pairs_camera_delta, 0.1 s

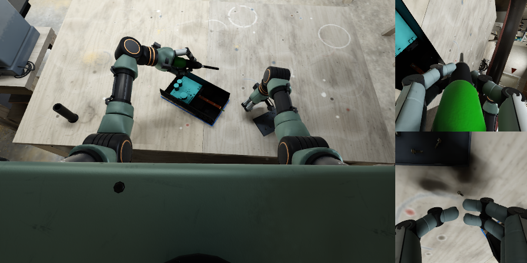R 247 -119 895, -12 30 95, -85 47 -26, 5, tips 0 -12 129, 12 10 130, -12 10 131. L -29 -259 735, 79 -7 61, 49 -53 -69, 20, tips 0 20 145, 12 -16 146, -12 -17 146. Base. Camera 830, 0 -36 -93

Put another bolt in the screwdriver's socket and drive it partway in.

R: position x=+2 y=+1 z=+0 rotation rx=+0.1 ry=-0.2 rz=+0.1 grip=+1 thumb thumb_x=+0 thumb_y=+0 thumb_z=+0 index index_x=+0 index_y=+0 index_z=+0 middle middle_x=+0 middle_y=+0 middle_z=+0 | L: position x=+3 y=+0 z=-2 rotation rx=+0.1 ry=-0.2 rz=+0.1 grip=-15 thumb thumb_x=+0 thumb_y=-31 thumb_z=-15 index index_x=+0 index_y=+26 index_z=-13 middle middle_x=+0 middle_y=+28 middle_z=-15 | base forward=+1 left=+1 turn_left=+0.0
